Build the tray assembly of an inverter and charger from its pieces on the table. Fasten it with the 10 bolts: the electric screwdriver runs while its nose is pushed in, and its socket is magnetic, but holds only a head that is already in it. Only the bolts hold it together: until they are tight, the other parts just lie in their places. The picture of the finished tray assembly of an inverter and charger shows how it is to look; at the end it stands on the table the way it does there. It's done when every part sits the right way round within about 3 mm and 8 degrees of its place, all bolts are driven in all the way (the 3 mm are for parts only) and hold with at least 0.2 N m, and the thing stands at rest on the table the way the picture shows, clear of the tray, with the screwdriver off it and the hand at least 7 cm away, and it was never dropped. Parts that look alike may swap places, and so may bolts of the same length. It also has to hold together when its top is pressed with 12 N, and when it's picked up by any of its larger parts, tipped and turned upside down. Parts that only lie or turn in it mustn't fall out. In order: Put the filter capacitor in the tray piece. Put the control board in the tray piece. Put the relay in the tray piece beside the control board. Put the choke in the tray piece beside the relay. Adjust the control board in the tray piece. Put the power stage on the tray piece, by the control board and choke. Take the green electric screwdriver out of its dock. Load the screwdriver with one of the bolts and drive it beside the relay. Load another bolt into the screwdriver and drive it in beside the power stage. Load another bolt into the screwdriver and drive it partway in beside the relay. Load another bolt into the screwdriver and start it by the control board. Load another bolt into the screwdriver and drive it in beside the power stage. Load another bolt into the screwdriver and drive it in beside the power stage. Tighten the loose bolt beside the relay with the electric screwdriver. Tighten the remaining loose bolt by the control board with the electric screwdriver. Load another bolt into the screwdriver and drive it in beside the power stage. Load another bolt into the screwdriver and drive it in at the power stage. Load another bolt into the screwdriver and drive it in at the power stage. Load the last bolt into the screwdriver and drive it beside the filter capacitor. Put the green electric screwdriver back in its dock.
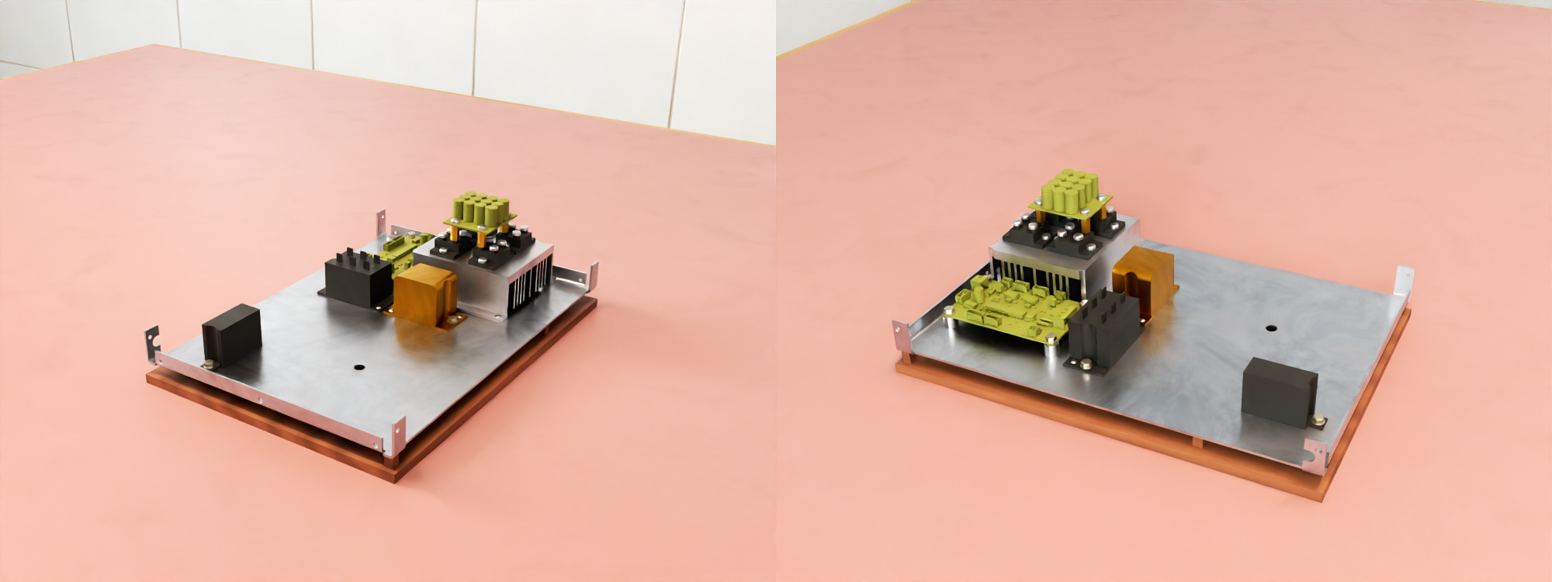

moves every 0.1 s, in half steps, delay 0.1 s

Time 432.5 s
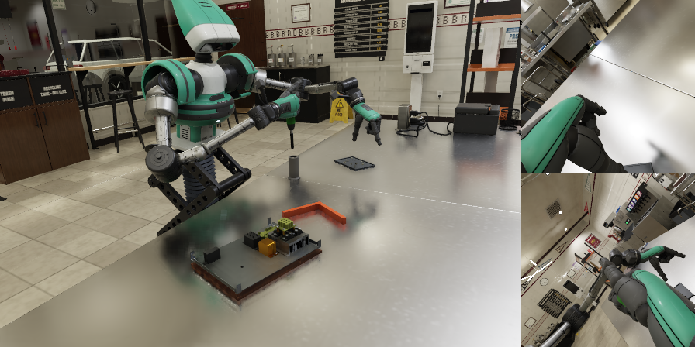C518 R521541596502493600600491498000t566595580i522547578m505545577r488543576l471545575e420578528 L593585592499600498436501577068t515511623i515399625m506456574r490459566l479461560e542546688

hold
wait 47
R501498496 L500500502t501496501i500503500
R503500486500502502500 L499502506t501491501i500509500
R506504469501506504500 L500504510500502500500t500487501i500509500
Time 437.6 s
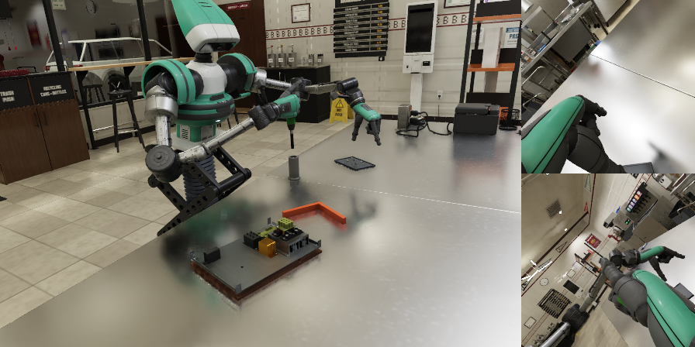C518 R522541595502493600600492497000t566595580i522547578m505545577r488543576l471545575e420578528 L593586592499600498436501577062t515507624i515404627m506456574r490459566l479461560e542546688

R513508446503512507500 L500506518500504500500t500488498i500506498
R519510424504516511500 L501510527500506500500t500489493i500508490
R523514409505518513500 L502514531500506500500t500488485i500511482
R524516403505518513500 L503514535500506500500t501490485i501510484
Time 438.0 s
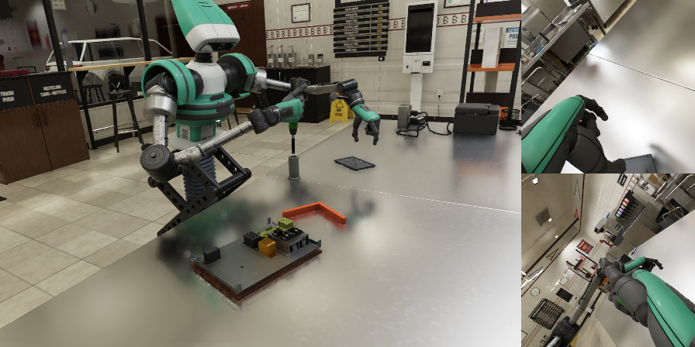C518 R527544578515489598599501485000t566595580i522547578m505545577r488543576l471545575e416576526 L594588598499600498439501579034t516488614i515421612m506456574r490459566l479461560e540546692

R522518400505518513500 L501516535502506500500t501490490i501509492
R522518400505518513500 L501516537502506500500t501488495i501511498
R522518400505520513500 L503516537500506498500t501490498i502512500
R522516400505520513500e495480485 L505518536500506500500t501490499i501512500
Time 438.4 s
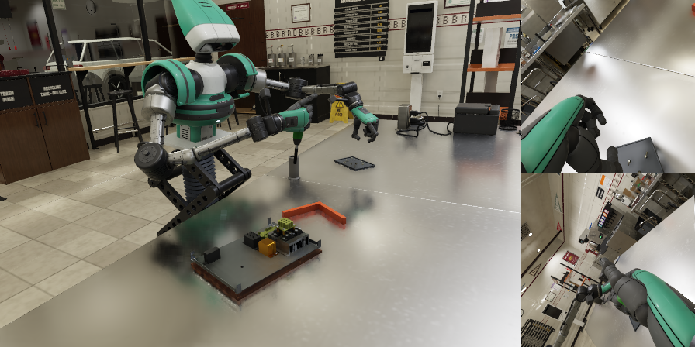C518 R532547559527487595596510474000t566595580i522547578m505545577r488543576l471545575e413574524 L594591605500600499442501582017t517476606i517432608m506456574r490459566l479461560e538547698

R522516400505518513500 L505516534500508500500i501505500
R520516400505518513500 L505516536500508500500i500504500
R520518402505518513500 L504518540502508500500t500496500i500501500
R518518402505520513500 L503520544502508500500t500502499i501506498m500500499l500500499
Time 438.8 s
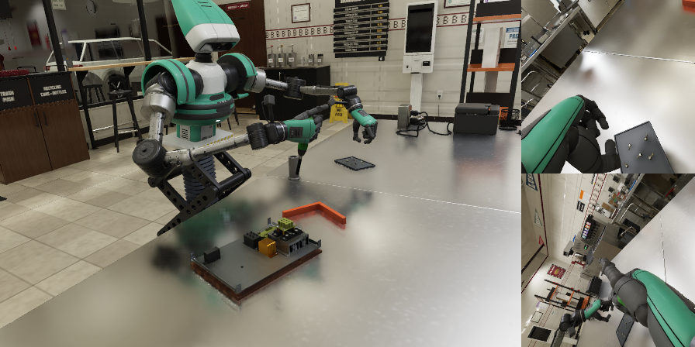C518 R537551538540486590590520463000t566595580i522547578m505545577r488543576l471545575e414571522 L595595612500600499447500585007t517469606i518438608m506457574r490459566l479461560e536546703

R516520399503520513500 L503520546500508500500t500494496i502511494m500500497r500500497l501499498
R514520401503518513500e511480484 L503518544500508500500t501488493i503516491m500500497l501500497
R512518411503516513500 L503514535500506500500t501488495i502510495m500500497r500500497l501500497
R509516426504514511500 L503510525500504500500t500506504i498490506m500500503r500501503l500500502
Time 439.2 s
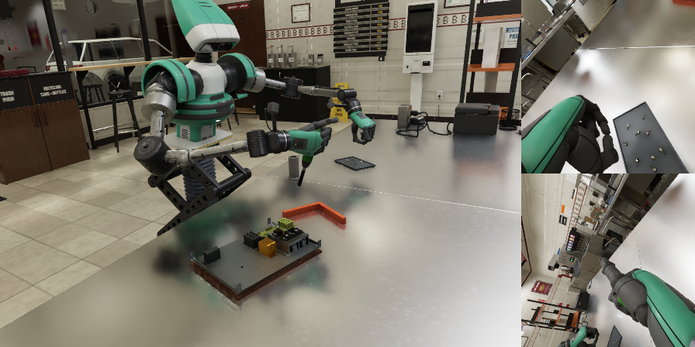C518 R541556518553487584583530453000t566595580i522547578m505545577r488543576l471545575e417567519 L596599621500600500452500587000t518462602i521450602m506457571r490459563l479461557e534546709

R504512450503510507500 Lt500505504r500500502
R502506472501506504500 Li498491504m500500502r500500502
R500502488 Lm500500501r500500501
hold
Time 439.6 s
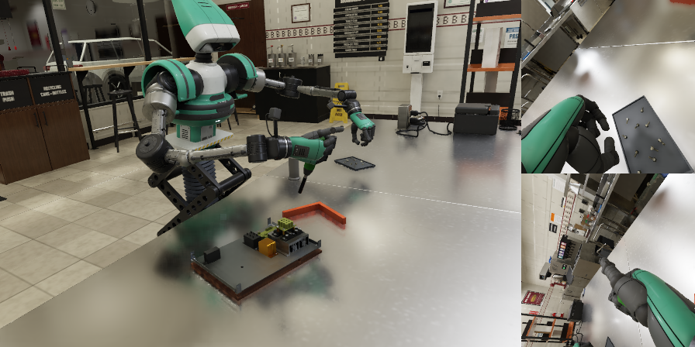C518 R542558510557488581580533449000t566595580i522547578m505545577r488543576l471545575e418566519 L596600622500600500452500588004t518467606i518440608m506457574r490460565l479461559e533546710

R500498502500500502500
hold
hold
hold
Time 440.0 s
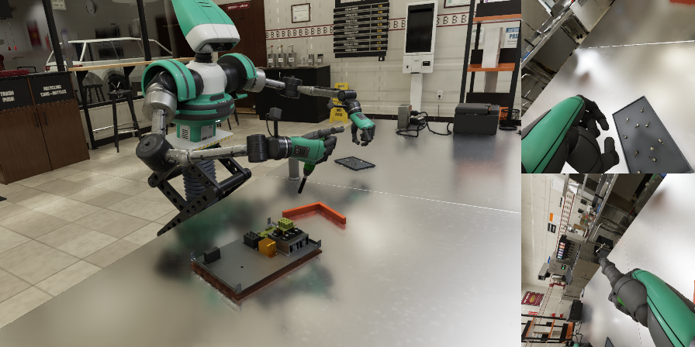C518 R542558510557488581579533449000t566595580i522547578m505545577r488543576l471545575e418566519 L596600622500600500452500588004t518467606i518439608m506457574r490460566l479461559e533546710

R500498500
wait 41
L496502499500498500500
L491508496500492500500
L482516490502484500500
L473524484502474500500
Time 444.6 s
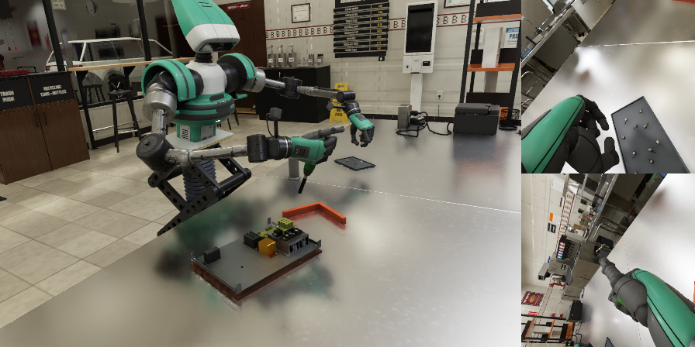C518 R542558510557488581579533449000t566595580i522547578m505545577r488543576l471545575e418566519 L593602621499600501445499584004t518467606i518439608m506457574r490460566l479461559e533546710

L465530481500466500500
L464534478500464498500
L469528481500470498500
L477520485500478500500e502506492
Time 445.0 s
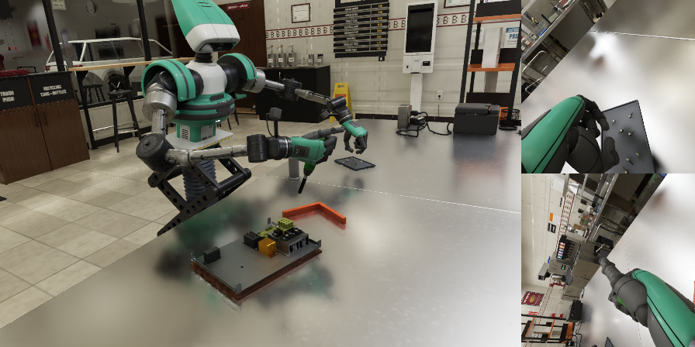C518 R542558510557488581579533449000t566595580i522547578m505545577r488543576l471545575e418566519 L587608617500600501429500570004t518467606i518439608m506457574r490460566l479461559e532549709

L487510491498486500500
hold
hold
hold
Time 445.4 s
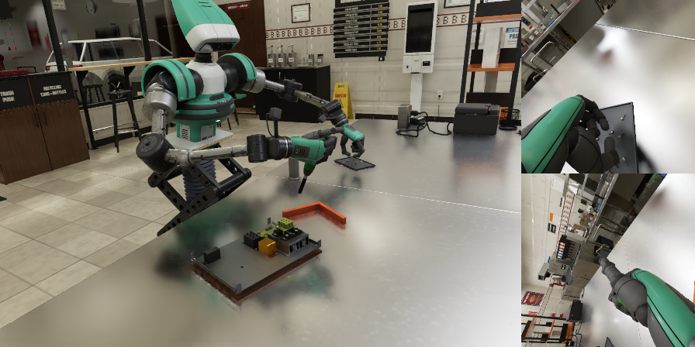C518 R542558510557488581579533449000t566595580i522547578m505545577r488543576l471545575e418566519 L586609616500600500425500566004t518467606i518439608m506457574r490460566l479461559e532549709

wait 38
L496506497500502500500
L493514494500504500500
L489522492500506500500
L490526490500508500500
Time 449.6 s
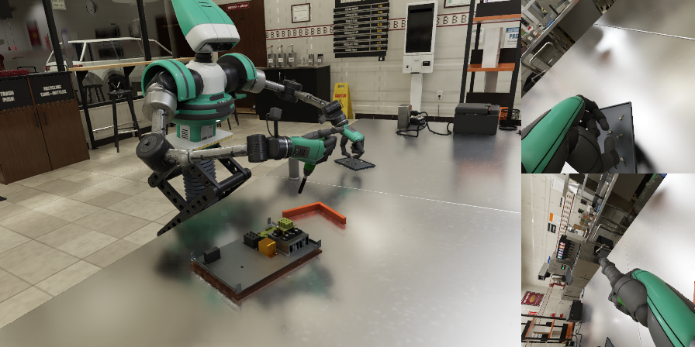C518 R542558510557488581579533449000t566595580i522547578m505545577r488543576l471545575e418566519 L585611615500600500426500567004t518467606i518439608m506457574r490460566l479461559e532550708

L491524492
L496518499
hold
L500502500
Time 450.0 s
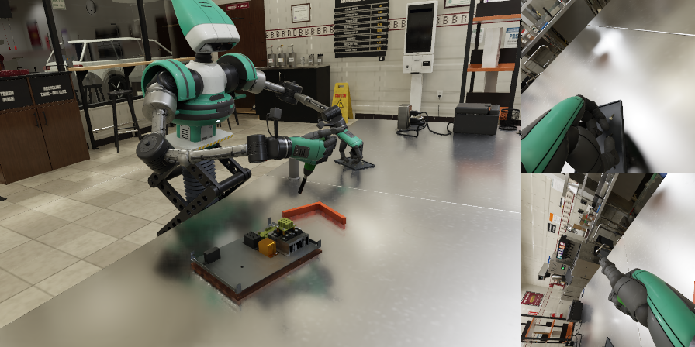C518 R543558510557488581579533449000t566595580i522547578m505545577r488543576l471545575e418566519 L584616614500600500428500569004t518467606i518439608m506457574r490460566l479461559e532552707

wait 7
L500500502
hold
L500502502
hold
L500502500
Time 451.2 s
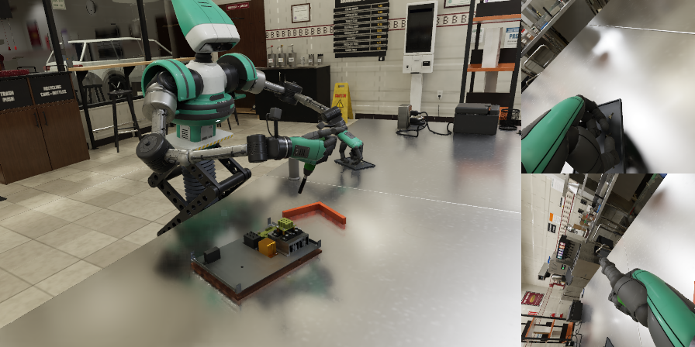C518 R542558510557488581579533449000t566595580i522547578m505545577r488543576l471545575e418566519 L584616614500600500428500569004t518467606i518439608m506457574r490460566l479461559e532552707

hold
hold
L500500500
L500502500
hold
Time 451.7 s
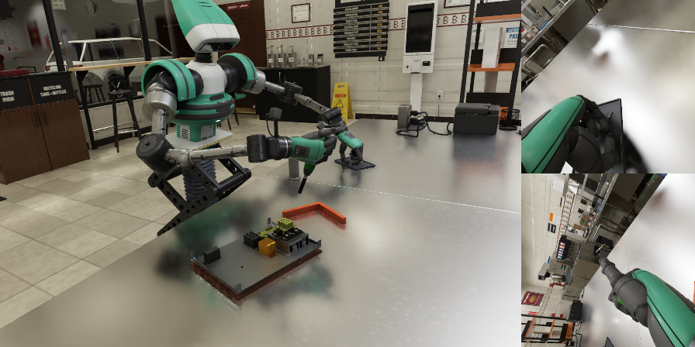C518 R542558510557488581579533449000t566595580i522547578m505545577r488543576l471545575e418566519 L584617614500600500428500569004t518467606i518439608m506457574r490460566l479461559e532552707

L498502502
hold
L498502502
L500498500
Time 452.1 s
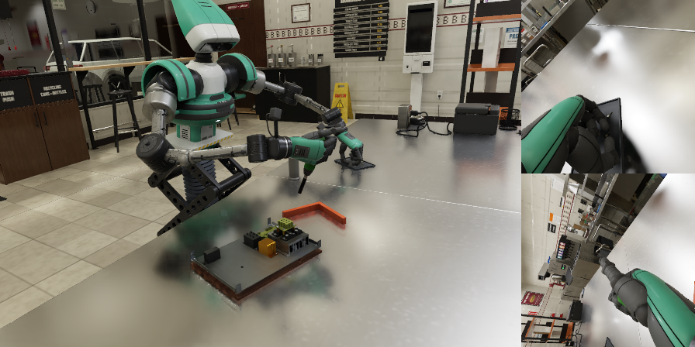C518 R543558510557488581579533449000t566595580i522547578m505545577r488543576l471545575e418566519 L584617614500600500428500569004t518467606i518439608m506457574r490460566l479461559e532552707

L500498500
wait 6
Lt500496500i501504500
Li501505500
Li500505500
Lt500498500i500505500
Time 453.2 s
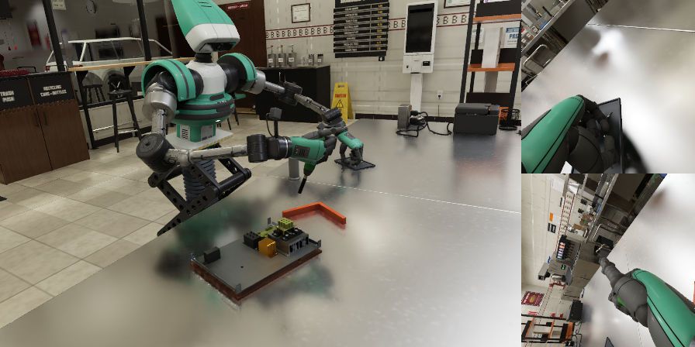C518 R542558510557488581579533449000t566595580i522547578m505545577r488543576l471545575e418566519 L584617614500600500428500569000t518463606i519443608m506457574r490460566l479461559e532552707

Li500505500
Lt500498501
Lt499497501
Lt499496500
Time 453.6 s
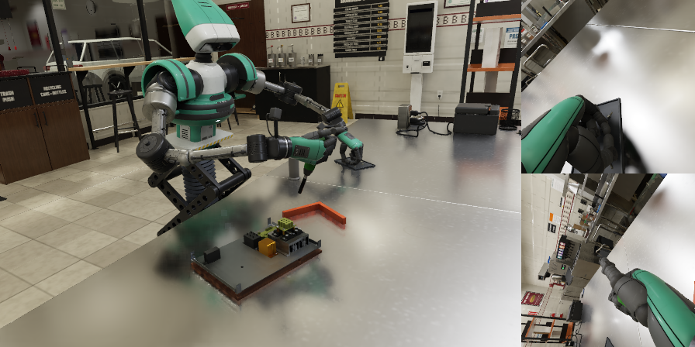C518 R542558510557488581579533449000t566595580i522547578m505545577r488543576l471545575e418566519 L584617614500600500428500569000t518461607i519448608m506457574r490460566l479461559e532552707

Lt500500499
Lt501498498i501504498m500500499r500500499l500500499
Lt501497498i501505497m500500497r500500497l500500497
L500498502m500500497
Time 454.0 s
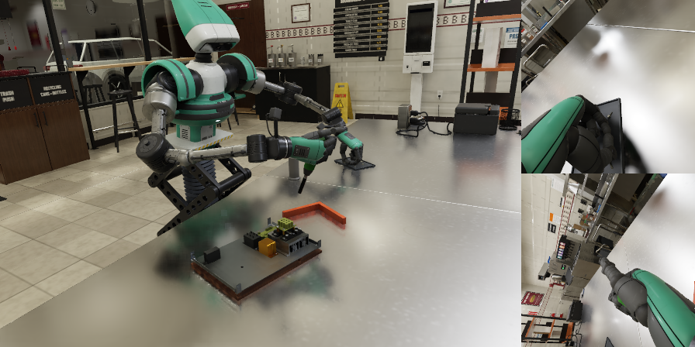C518 R542558510557488581579533449000t566595580i522547578m505545577r488543576l471545575e418566519 L584617614500600500428500569000t518461606i519448608m506457573r490460565l479461558e532552707

L498494502m500500497r500500497l500500497
L498490500m500500497r500500497l500500498
L500488500m500500497r500500497l500499498
Lm500500497l500499498
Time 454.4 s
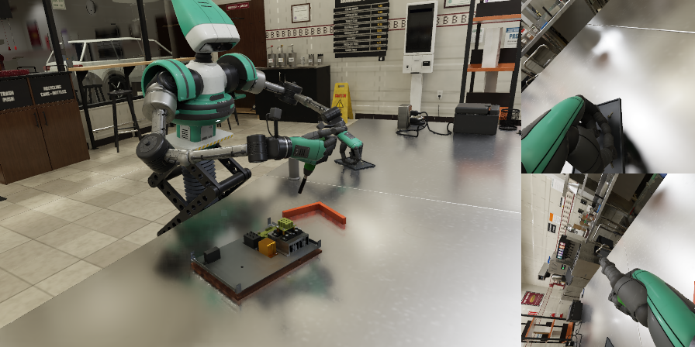C518 R542558510557488581579533449000t566595580i522547578m505545577r488543576l471545575e418566519 L584616614500600500428500569000t518461606i519448608m506457569r490460561l479460555e532552707

Lm500500497r500499498
Lm500499498l500499499
Lm500499498l500499499
Lr499499499
hold
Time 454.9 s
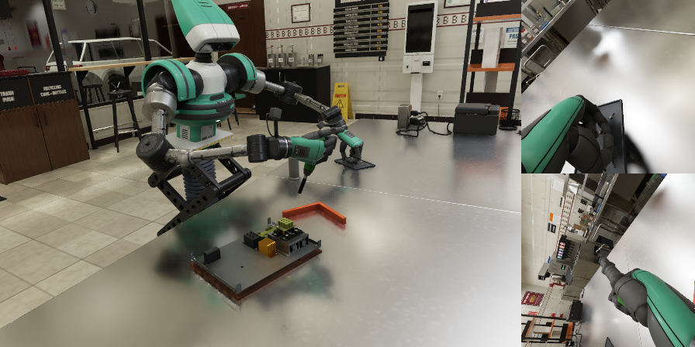C518 R542558510557488581579533449000t566595580i522547578m505545577r488543576l471545575e418566519 L584615614500600500428500569000t518461606i519448608m507456565r490458558l478459553e532552708

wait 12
L500498500500502500500
L498496500
L495492497500504500500
L486486489500510500500
L476482479500520498500
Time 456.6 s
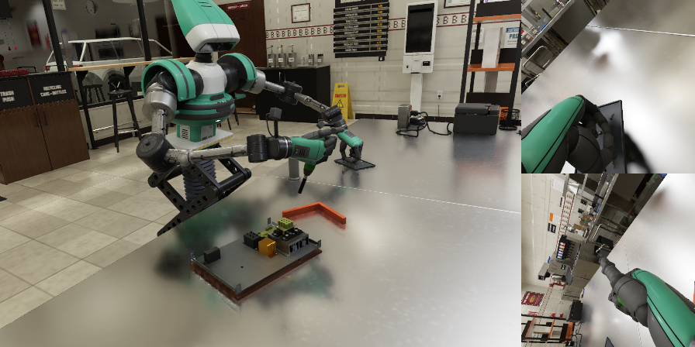C518 R543558510557488581579533449000t566595580i522547578m505545577r488543576l471545575e418566519 L583614613500600500430500571000t518461606i519448608m507456565r490458558l478459553e532551707

L459482461500530498500
L446486446498536498500
R500488502 L439490437498538498500
R502476502 L438492434498538498500
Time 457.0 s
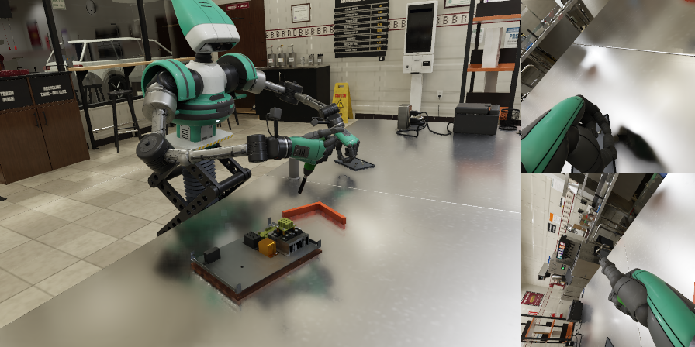C518 R542558510557488581579534449000t566595580i522547578m505545577r488543576l471545575e418566519 L575611604502600500447501585000t518461606i519448608m507456565r490458558l478459553e534552704

R505450505502498502500 L434496434498538498500
R508428512504494503500 L432498435500536500500
R518414522505492505500 L432498435500536498500e511508455
R530414535507490507500 L433498436498536498500
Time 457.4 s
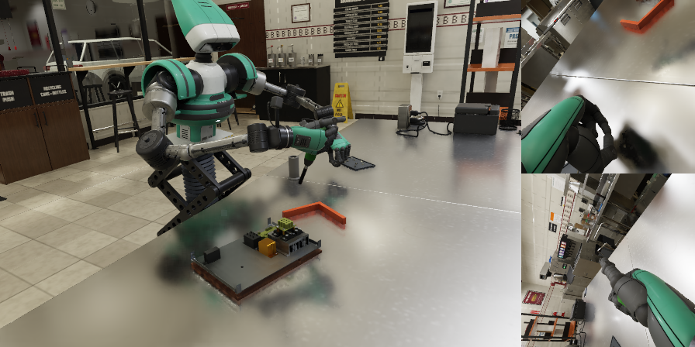C518 R545544513555487583580536453000t566595580i522547578m505545577r488543576l471545575e421561516 L560611588503600499475502597000t518461606i519448608m507456565r490458558l478459553e536555695

R541428549509488508500i501500496 L435500436498534498500
R551454561511484508500 L433500436500534498500
R554490568511484508500 L432502435500534498500
R554522568510484510500 L430502435498536498500
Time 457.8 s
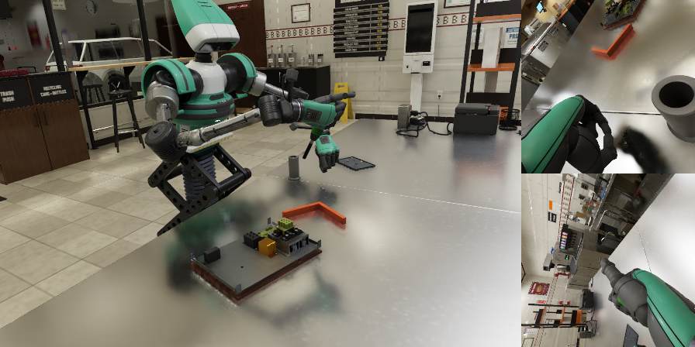C518 R554534525546483587583544465000t566595580i522547578m505545577r488543576l471545575e433557516 L546611574504600498500502600000t518461606i519448608m507456565r490458558l478459553e538558683

R547556562510486510500e547516522 L433504436498536498500
R538576553509488508500 L436504434500536498500
R527594538507490506500 L438506434501536496500
R519600526505492505500 L438506434501538496500e491498425
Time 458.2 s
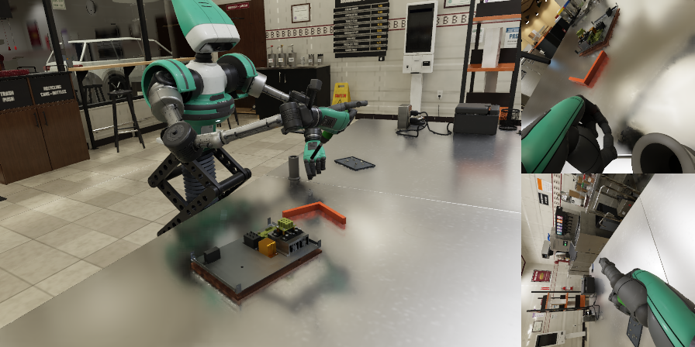C518 R562549536539479590583550476000t566595580i522547578m505545577r488543576l471545575e441562522 L533612560506600497526501597000t518461606i519448608m507456565r490458558l478459553e537560668

R511590525504496503500 L442510443501538496500
R502574529502498502500 L449510449501536496500
R494554538 L460512463500528498500
R489538545e480520506 L476508477498518500500
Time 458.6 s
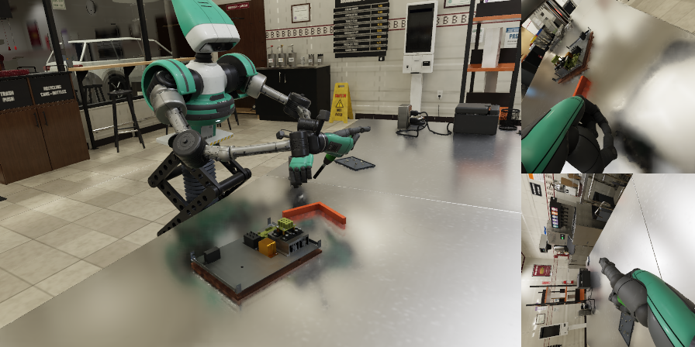C518 R563566542537478590583552479000t566595580i522547578m505545577r488543575l471545575e442569528 L523615549507600497549499587000t518461606i519448608m507456565r490458558l478459553e534560654

R488526551 L488504489498510500500
R487520553
R488514551500498502500
R489508545
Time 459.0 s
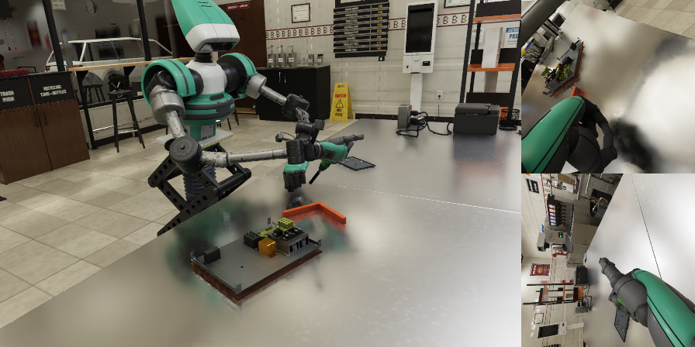C518 R560571552537478590583552479000t566595580i522547578m505545577r488543575l471545575e438573529 L521615548507600496553500585000t518461606i519448608m507456565r490458558l478459553e533561652

R491506535
R493504523
R496500511
hold
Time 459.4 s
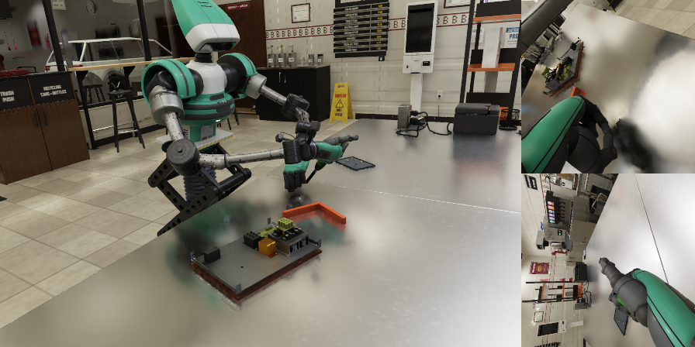C518 R559572558536478590583552479000t566595580i522547577m505545577r488543575l471545575e436574529 L521615548507600496553500585000t518461606i519448608m507456565r490458558l478459553e533561652

hold
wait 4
Lt501497499
hold
hold
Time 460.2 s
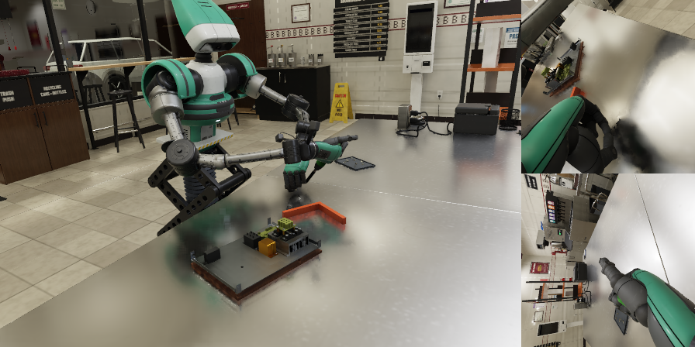C518 R559572558536478590583552479000t566595580i522547577m505545577r488543575l471545575e436574529 L521615548507600496553500585000t518461607i519448608m507456565r490458558l478459553e533561652

Li501504497
hold
hold
hold
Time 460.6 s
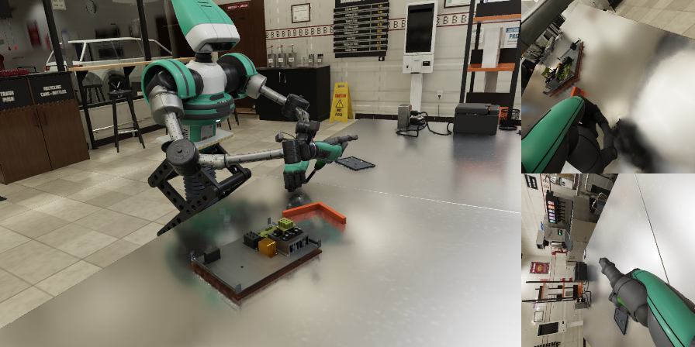C518 R559572558536478590583552479000t566595580i522547577m505545577r488543575l471545575e436574529 L521615548507600496553500585000t518461607i519448608m507456565r490458558l478459553e533561652

hold
L500500502497500495500
L498500502494500489500
L498500502487500481500
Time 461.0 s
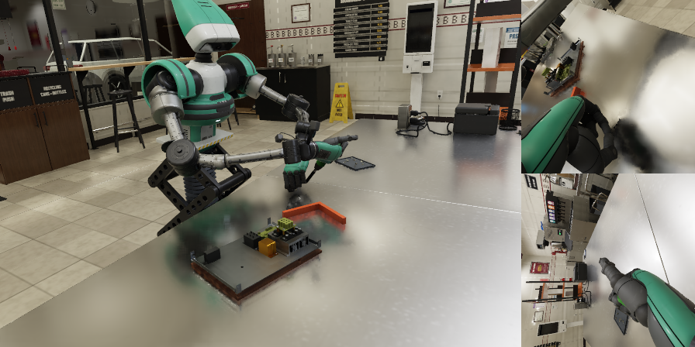C518 R559572558536478590583552480000t566595580i522547577m505545577r488543575l471545575e436574529 L521616548512599493553499585000t518461607i519448608m507456565r490458558l478459553e533561653

L498500502483500474500
L497500504482500470500
L495500503480500467500t500497499
L498500502478500467500
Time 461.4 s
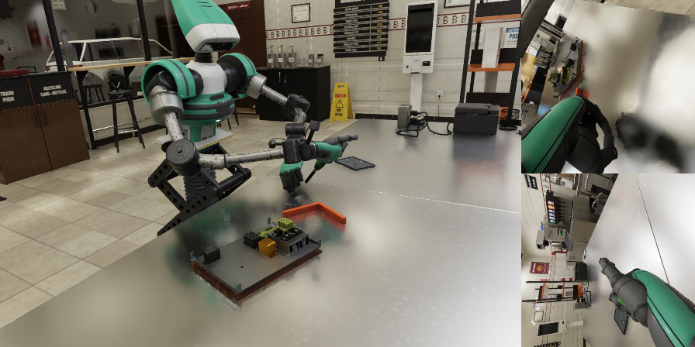C518 R559572558536478590583552480000t566595580i522547577m505545577r488543575l471545575e436574529 L522616548531593482553499585000t518461607i519449608m507456565r490458558l478459553e534562658

L498502502478500467500
L498502502480500467500t500497498
L498500502480500469500
L499502504480500469500
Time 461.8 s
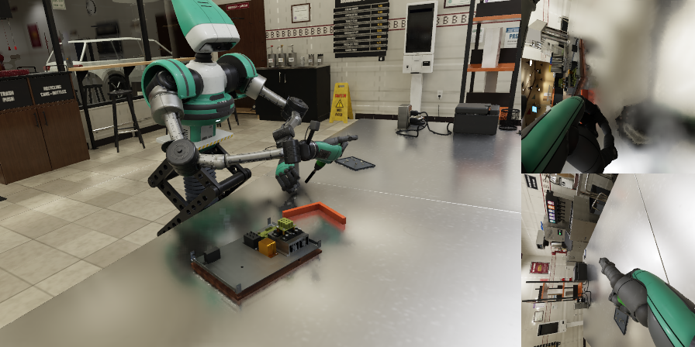C518 R559572558536478590583552480000t566595580i522547577m505545577r488543575l471545575e436574529 L522615547551580469553499585000t518461607i519449608m507456565r490458558l478459553e532567663

L500504502482500470500e484528519
L498502502484500476500
L498500500489500484500
L500498500
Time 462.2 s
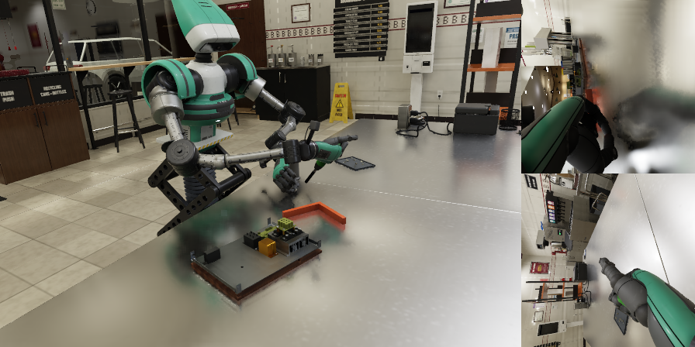C518 R559572558536478590583552479000t566595580i522547577m505545577r488543575l471545575e436574529 L523615547564566461552500585000t518461607i519449607m507456565r490458558l478459553e529572666

hold
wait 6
Lt500496498
L500502500
hold
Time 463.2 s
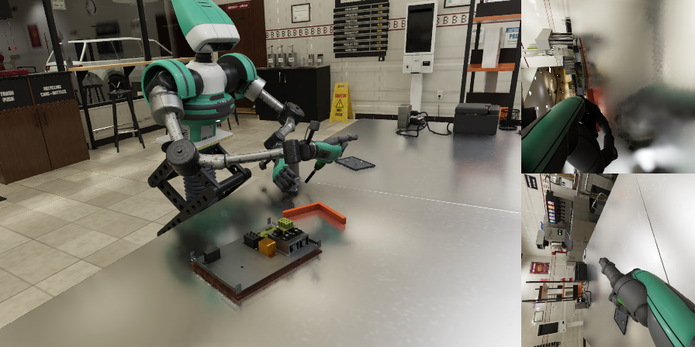C518 R559572558536478590583552479000t566595580i522547577m505545577r488543575l471545575e436574529 L523616547564566461552500585000t518461607i519449607m507456565r490458558l478459553e529572666

hold
L498500502
L498502502
hold
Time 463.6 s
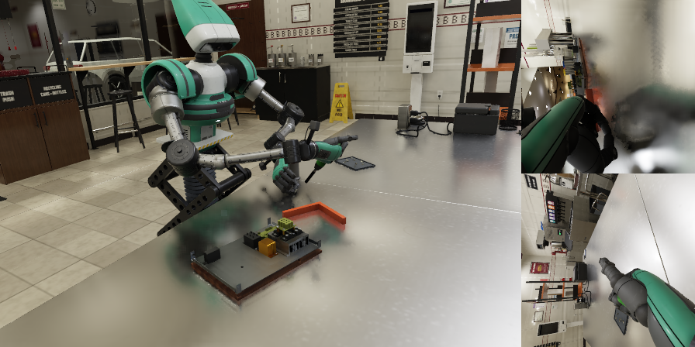C518 R559572558536478590583552479000t566595580i522547577m505545577r488543575l471545575e436574529 L523616547564566461552500585000t518461607i519449607m507456565r490458558l478459553e528573667

hold
L500498500i500503499
hold
hold
Li501503498
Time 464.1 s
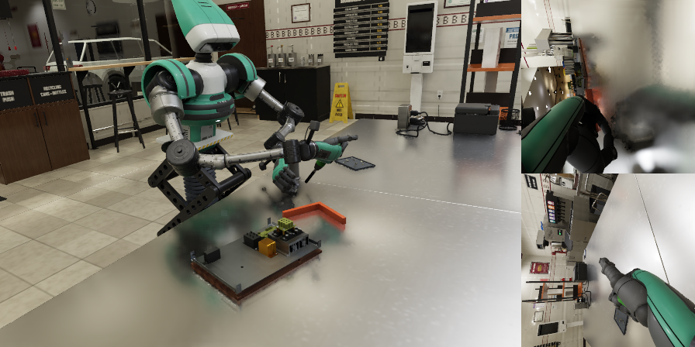C518 R559572558536478590583552480000t566595580i522547577m505545577r488543575l471545575e436574529 L523616547564566461552500585000t518461607i519449608m507456565r490458558l478459553e528573666

hold
hold
hold
hold
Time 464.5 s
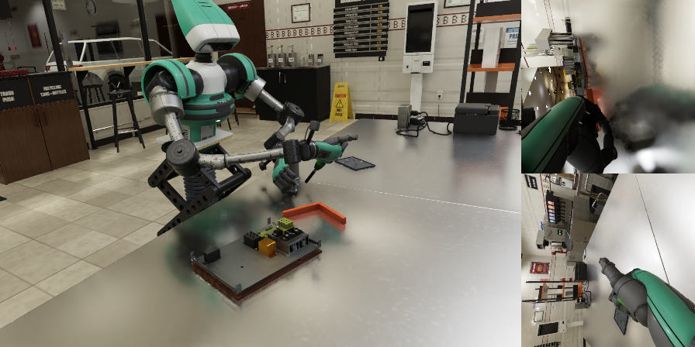C518 R559572558536478590583552479000t566595580i522547577m505545577r488543575l471545575e436574529 L523616547564566461552500585000t518461607i520449608m507456565r490458558l478459553e528573666

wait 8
R494498491 L500500502
R486498477 L500502500
R479498465
R473498460
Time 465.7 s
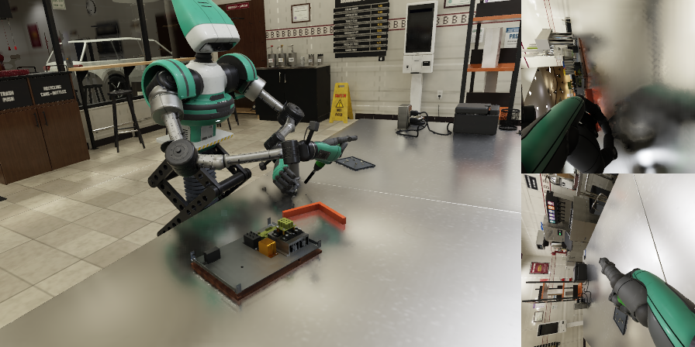C518 R557572554536478590583552479000t566595580i522547577m505545577r488543575l471545575e434574528 L523616547564566461552500585000t518461607i520449608m507456565r490458558l478459553e528573666

R472498458500500502500
R473498462
R480502478
R489506492
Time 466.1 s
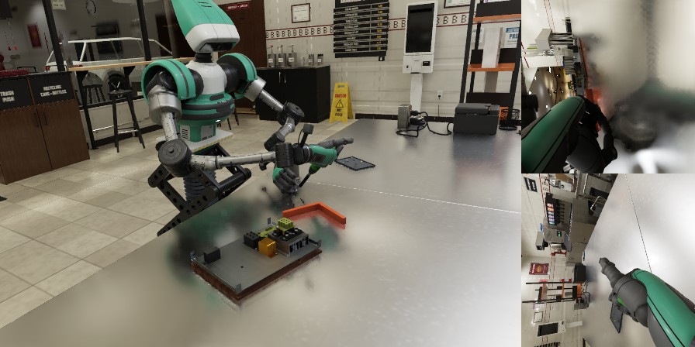C518 R552572546537478590582553479000t566595580i522547577m505545577r488543575l471545575e430573526 L523616547564566461552500585000t518461607i520449608m507456565r490458558l478459553e528573666

R494506501
R495506503 L500500502
R493506505
R493508505
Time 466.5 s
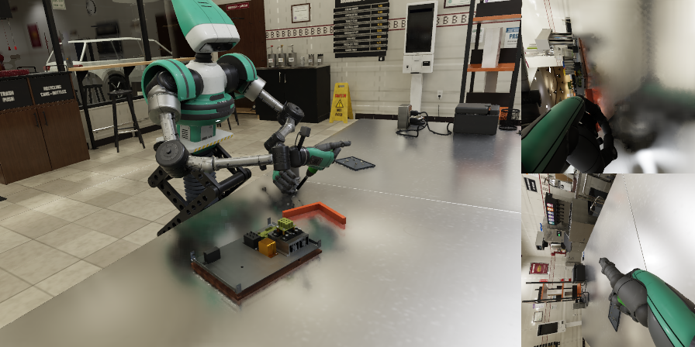C518 R550573546537478590583553479000t566595580i522547577m505545577r488543575l471545575e429574527 L523616547564566461552500585000t518461607i520449608m507456565r490458558l478459553e528573667

R494508507
R494508511
R493510513
R492512509
